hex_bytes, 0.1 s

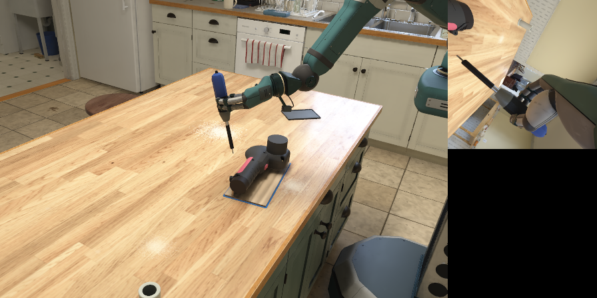R 16 392 1013, -89 26 38, -39 -1 -92, 26, tips 16 24 124, 24 66 125, 6 66 125. Base. Camera 653, 2 47 88, 100 -4 0

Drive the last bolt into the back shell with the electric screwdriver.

83E88174F7A571D7F3E20800800800800800800800800800800800800
